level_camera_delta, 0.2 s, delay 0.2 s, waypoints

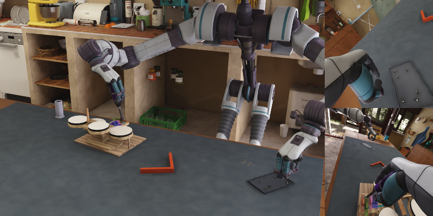R -206 592 1633, 20 98 3, 55 -9 -83, 25, tips 22 36 153, 33 80 154, 9 82 154. L 443 716 1159, 0 100 0, 78 0 63, 0, tips 24 -44 134, 27 -72 136, 9 -54 93. Base. Camera 1547, 0 37 93, 100 0 0

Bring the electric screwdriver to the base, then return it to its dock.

R499495500500501500485t503527491i498488497m499487495 L501500500499501500500t500500500m500500499 B501500500
